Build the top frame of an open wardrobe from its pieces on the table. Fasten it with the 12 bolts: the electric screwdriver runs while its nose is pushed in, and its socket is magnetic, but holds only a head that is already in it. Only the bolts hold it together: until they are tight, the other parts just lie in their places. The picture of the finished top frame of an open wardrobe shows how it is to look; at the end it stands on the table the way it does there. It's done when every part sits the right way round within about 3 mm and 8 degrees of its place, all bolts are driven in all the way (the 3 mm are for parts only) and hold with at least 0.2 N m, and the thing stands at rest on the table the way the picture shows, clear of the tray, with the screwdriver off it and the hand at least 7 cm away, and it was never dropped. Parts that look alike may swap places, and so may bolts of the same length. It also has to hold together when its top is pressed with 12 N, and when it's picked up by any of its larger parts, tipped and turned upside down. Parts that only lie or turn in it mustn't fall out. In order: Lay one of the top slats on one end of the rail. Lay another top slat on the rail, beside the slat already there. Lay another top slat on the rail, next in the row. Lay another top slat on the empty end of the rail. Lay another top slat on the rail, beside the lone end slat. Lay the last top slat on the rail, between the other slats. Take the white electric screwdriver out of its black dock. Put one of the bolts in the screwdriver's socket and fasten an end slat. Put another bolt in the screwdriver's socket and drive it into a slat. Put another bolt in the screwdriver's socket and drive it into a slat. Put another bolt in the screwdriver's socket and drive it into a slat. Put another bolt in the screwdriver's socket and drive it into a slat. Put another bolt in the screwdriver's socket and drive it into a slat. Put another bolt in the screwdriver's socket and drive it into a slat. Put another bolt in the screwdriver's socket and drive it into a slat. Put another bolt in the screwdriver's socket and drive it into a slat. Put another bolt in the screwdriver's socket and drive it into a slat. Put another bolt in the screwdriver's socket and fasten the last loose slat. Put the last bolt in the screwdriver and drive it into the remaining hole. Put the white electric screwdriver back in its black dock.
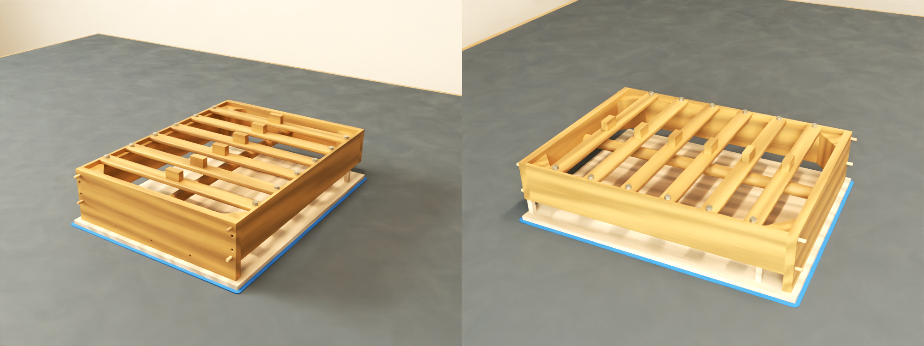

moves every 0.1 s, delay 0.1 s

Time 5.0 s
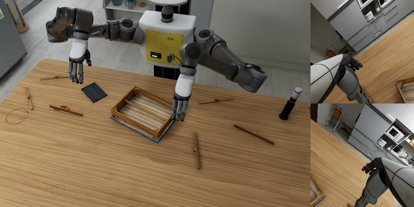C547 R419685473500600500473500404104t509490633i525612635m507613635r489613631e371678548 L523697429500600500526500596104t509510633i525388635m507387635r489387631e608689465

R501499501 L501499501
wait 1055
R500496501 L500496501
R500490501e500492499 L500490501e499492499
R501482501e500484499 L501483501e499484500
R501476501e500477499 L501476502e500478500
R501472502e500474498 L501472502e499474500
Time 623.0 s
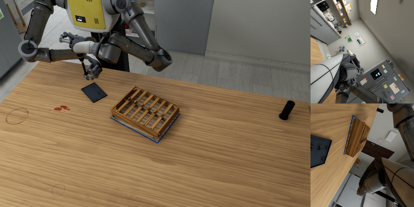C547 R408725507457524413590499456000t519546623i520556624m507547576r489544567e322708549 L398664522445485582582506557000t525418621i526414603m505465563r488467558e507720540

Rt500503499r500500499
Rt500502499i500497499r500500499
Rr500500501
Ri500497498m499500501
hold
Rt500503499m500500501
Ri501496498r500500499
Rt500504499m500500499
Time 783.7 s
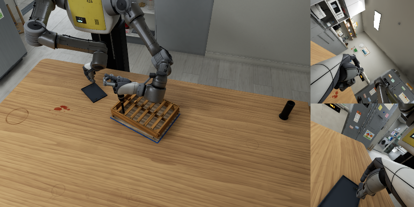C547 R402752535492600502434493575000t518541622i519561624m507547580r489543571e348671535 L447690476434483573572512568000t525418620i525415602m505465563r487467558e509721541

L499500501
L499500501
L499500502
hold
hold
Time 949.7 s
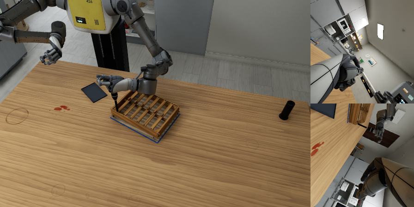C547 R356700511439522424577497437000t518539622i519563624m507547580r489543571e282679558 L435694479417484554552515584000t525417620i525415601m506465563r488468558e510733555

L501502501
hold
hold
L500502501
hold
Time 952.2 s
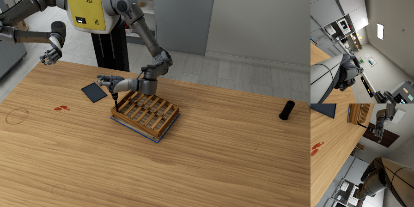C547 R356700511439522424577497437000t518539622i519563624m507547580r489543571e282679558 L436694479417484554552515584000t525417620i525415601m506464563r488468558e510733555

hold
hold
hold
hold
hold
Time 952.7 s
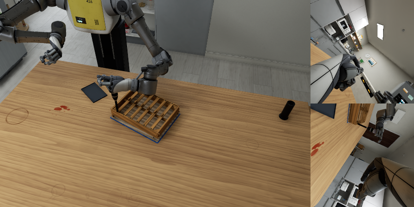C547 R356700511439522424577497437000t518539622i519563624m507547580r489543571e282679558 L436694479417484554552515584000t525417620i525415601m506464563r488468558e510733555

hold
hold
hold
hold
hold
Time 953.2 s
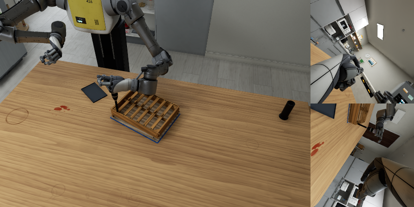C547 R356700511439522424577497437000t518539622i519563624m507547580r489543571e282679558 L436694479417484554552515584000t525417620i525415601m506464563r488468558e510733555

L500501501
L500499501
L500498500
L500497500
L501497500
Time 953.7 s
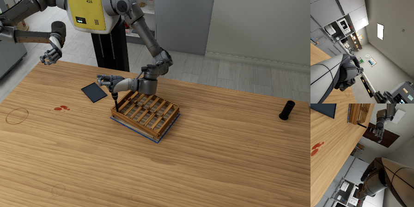C547 R356700511439522424577497437000t518539622i519563624m507547580r489543571e282679558 L436693479417483554552515584000t525417620i525415601m506465563r488468558e510733555

L501496501
Le501496499
L499495502
L499494502
L499493502
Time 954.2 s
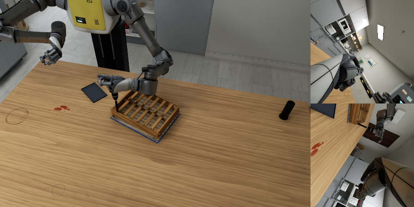C547 R356700511439522424577497437000t518539622i519563624m507547580r489543571e282679558 L436693479418481554552514584000t525417620i525415601m505465563r488468558e511732555

L499494502
hold
hold
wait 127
L500492501
L502483502
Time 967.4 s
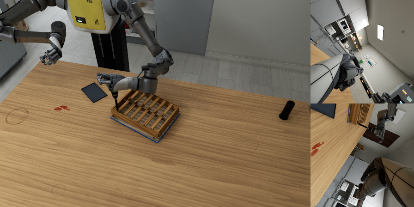C547 R356700511439522424577497437000t518539622i519563624m507547580r489543571e282679558 L436691479418482554552514584000t525417620i525415601m505465563r488468558e511731555

L511479505499498499500
L523482509499496499500
L537488513500493500500
L546491516500492500500
L550493517500491500500
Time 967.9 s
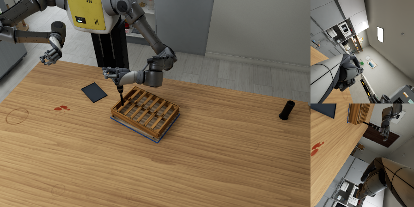C547 R356700511439523424577497437000t518539622i519563624m507547580r489543571e282679558 L445684481415482549547514587000t525417620i525415601m505465563r488468558e518729559

L551492517499491500500
L551493517499492500500e520494532
L551493517499492499500
L552492518500492500500
L552492518500492500500
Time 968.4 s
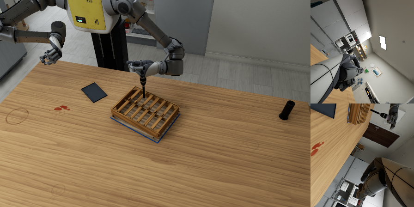C547 R356700511439522424577497437000t518539622i519563624m507547580r489543571e282678558 L472681488408483534532514594000t525417620i525415601m505465563r488468558e530726577

L552492518499492500500
L551493518499492500500
L550493518499491500500
L550493518500491500500e510492523
L550492518500492500500
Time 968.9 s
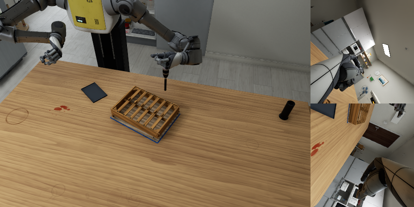C547 R356700511439522424577497437000t518539622i519563624m507547580r489543571e282678558 L498677496403483519516514598000t525417620i525415601m505465563r488468558e535724592

L548493517499492500500
L539494514499494500500
L529496510500496500500
L516497506500498499500
hold
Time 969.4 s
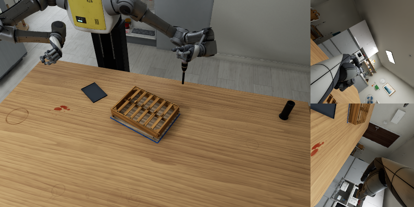C547 R356700511439522424577497437000t518539622i519563624m507547580r489543571e282679558 L520675503402482506504514599000t525417620i525415601m505465563r488468558e539721600

hold
hold
hold
hold
B500501500
B500506500
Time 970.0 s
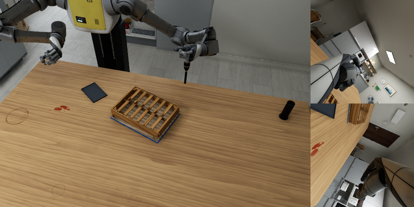C547 R356700511439522424577497437000t518539622i519563624m507547580r489543571e282679558 L522675503402483505503514599000t525417620i525415601m505465563r488468558e539720601

B500513500
B499521500
B499528500
B498535500
B498541500
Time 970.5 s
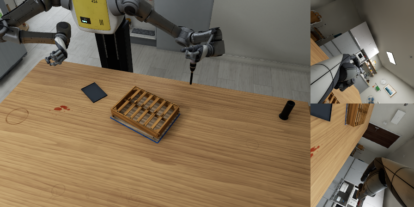C547 R365700509439522424577497437000t518539622i519563624m507547580r489543571e290679556 L531675501402483505503514599000t525417620i525415601m505465563r488468558e547720599

B498547500
B499552500
B498557500
B498562500
L500498502 B498566500
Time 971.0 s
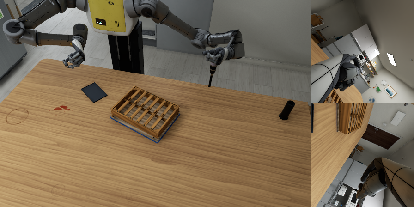C547 R391700503439523424577497437000t518539622i519563624m507547580r489543571e314679550 L556675495402483505503514599000t525417620i525415601m505465563r488468558e571720593

B498568500
B497570500
B497571500
B497571500
R499499502 B498570500
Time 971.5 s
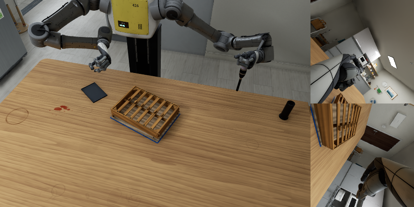C547 R426700495439522424577497437000t518539622i519563624m507547580r489543571e348679543 L592675487402483506503514599000t525417620i525415601m505465563r488468558e605720585

B498569499
B498567500
B497564500
B497559500
B498556500
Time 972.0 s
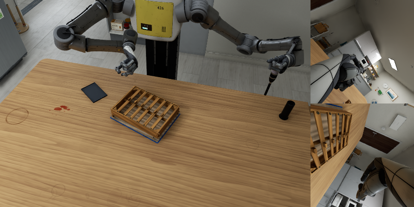C547 R459700487439522424577497436000t518539622i519563624m507547580r489543571e382679535 L625675479402483506503514599000t525417620i525415601m505465563r488468558e639720577

B498550500
B498545500
B499538500
B499532500
B499525500
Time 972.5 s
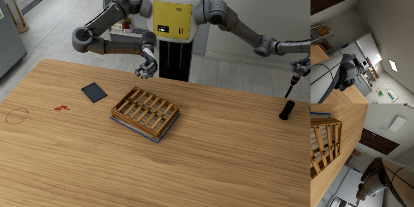C547 R482700482439522424577497436000t518539622i519563624m507547580r489543571e406679529 L648675474402483506503514599000t525417620i525415601m505465563r488468558e664720572

B499518500
B500510500
hold
hold
hold
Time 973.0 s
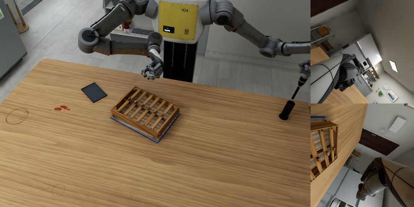C547 R488700480439522424577497436000t518539622i519563624m507547580r489543571e414679528 L654675472402483506503514599000t525417620i525415601m505465563r488468558e672720570

hold
hold
hold
hold
hold
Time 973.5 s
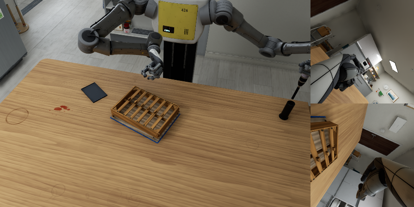C547 R488700480439522424577497437000t518539622i519563624m507547580r489543571e414679527 L654675472402483506503514599000t525417620i525415601m505465563r488468558e671720570

hold
hold
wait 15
L501501502
L504507502
L505515502
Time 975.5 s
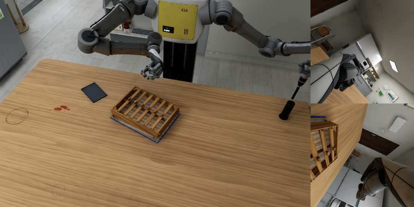C547 R488700480439522424577497437000t518539622i519563624m507547580r489543571e414679527 L655675472402483506503514599000t525417620i525415601m505465563r488468558e671720570

L504521502
L502524502
L500526501
L499527501
L498528502
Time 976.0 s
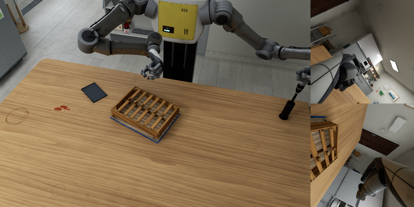C547 R488700480439523424577497437000t518539622i519563624m507547580r489543571e414679527 L656688473402482506503514599000t525417620i525415601m505465563r488468558e668725570

L498527502
L499527502
L499525501
L499523501
L499515501e498502499
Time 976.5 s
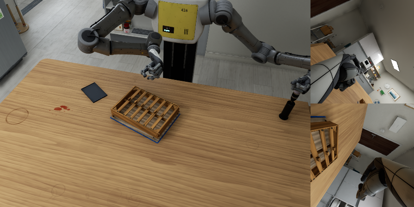C547 R488700480439523424577497437000t518539622i519563624m507547580r489543571e414679527 L656703473402482505503514599000t525417620i525415601m505465563r488468558e663731570

L500506502
hold
hold
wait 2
L499499501
L499501501
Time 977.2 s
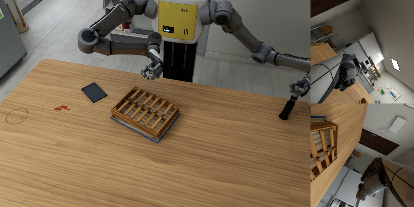C547 R488700480439522424577497437000t518539622i519563624m507547580r489543571e414679527 L656706473402483506503514599000t525417620i525415601m505465563r488468558e663731570

L499503501
L499504501
L499504501
L499504501
L499504502
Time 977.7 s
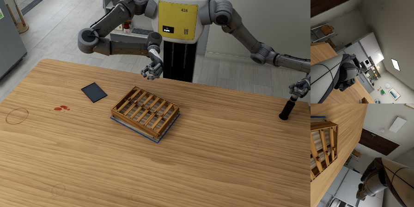C547 R488700480439522424577497437000t518539622i519563624m507547580r489543571e414679527 L656708473402483506503514599000t525417620i525415601m505465563r488468558e662732569

L499503502
L499502501
hold
L500501501
L500501501
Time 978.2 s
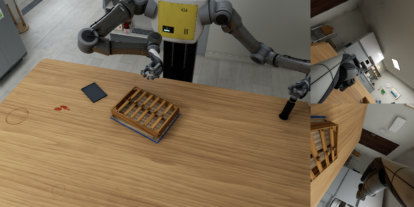C547 R488700480439522424577497437000t518539622i519563624m507547580r489543571e414679527 L656710473402484506503514599000t525417620i525415601m506465563r488468558e662732569

L500499501500500500500
hold
hold
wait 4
L499499501500500501500
L499498501
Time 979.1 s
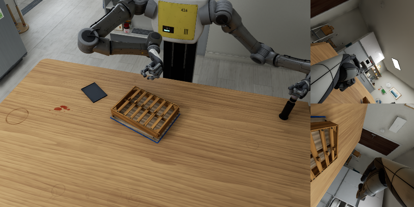C547 R488700480439522424577497437000t518539622i519563624m507547580r489543571e414679527 L656710473401484506503514599000t525417620i525415601m506465563r488468558e662732569

L500498501500500501500t503489491i500505499m500497499r500498500
Li500504503m500493521r500494522
Li499499510m500473546r500476545
Li499498512m500452549r498455549
Lt503487489m500453532r498455532
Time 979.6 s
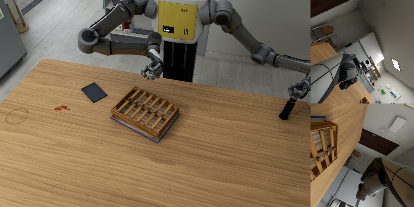C547 R488700480439522424577497437000t518539622i519563624m507547580r489543571e414679527 L657709472402483505503514599000t525418621i526414604m505457587r488462583e662732569

L499499502t504484487i500501506m500474511r498474511
Lt504482485i500502503m500488503r499489502
Lt505480483i500502503r500496500
L499496501t505479482
L499490501t505478480
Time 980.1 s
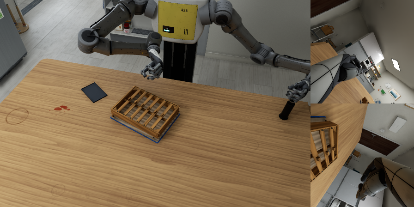C547 R488700480439522424577497437000t518539622i519563624m507547580r489543571e414679527 L656709473402483505503514599000t525419622i525411610m506410620r486417614e662733569

L499483501t505480483
L499478501t503487490
L499477501t503489492
L499476502t502491494
L500477502
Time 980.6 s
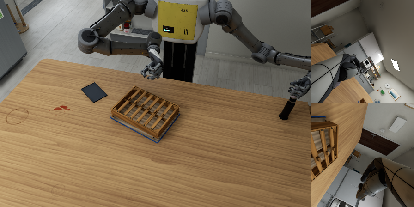C547 R488700480439522424577497437000t518539622i519563624m507547580r489543571e414679527 L656702472402483506503514599000t525419622i525410611m506409620r486416614e664730570

L499477501t503489492
L499478501t502490493
L499479501
L500483502
L500490502
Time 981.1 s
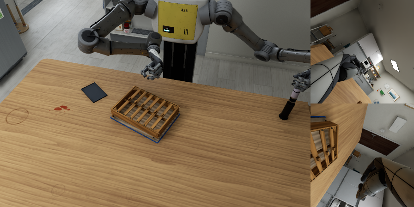C547 R488700480439522424577497437000t518539622i519563624m507547580r489543571e414679527 L656691473402483505503514599000t524420622i525411612m506409620r486416614e667727570

hold
L499499501
hold
hold
hold
